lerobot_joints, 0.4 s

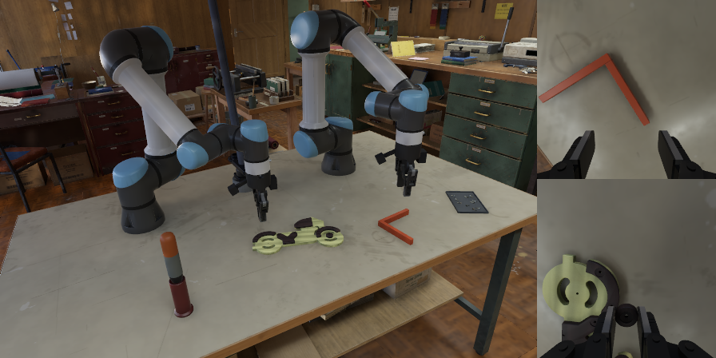R joints 32 5 126 131 90 -46, 351 -76 844, -1 0 -100, -98 20 1, 21. L joints -9 1 123 124 89 55, 510 355 888, 0 -1 -100, -90 44 0, 60. Camera 1285 -443 1445, -83 35 -44, 42 90 -7
{"right_j1.pos": 32.4, "right_j2.pos": 5.3, "right_j3.pos": 126.5, "right_j4.pos": 131.3, "right_j5.pos": 89.9, "right_j6.pos": -46.1, "right_grip.pos": 25, "left_j1.pos": -9.2, "left_j2.pos": 1.2, "left_j3.pos": 122.9, "left_j4.pos": 124.2, "left_j5.pos": 89.2, "left_j6.pos": 54.8, "left_grip.pos": 70}

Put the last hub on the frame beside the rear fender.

{"right_j1.pos": 27.4, "right_j2.pos": 13.0, "right_j3.pos": 123.2, "right_j4.pos": 136.1, "right_j5.pos": 90.3, "right_j6.pos": -43.5, "right_grip.pos": 0, "left_j1.pos": -20.8, "left_j2.pos": 2.4, "left_j3.pos": 121.2, "left_j4.pos": 123.6, "left_j5.pos": 89.9, "left_j6.pos": 40.3, "left_grip.pos": 70}
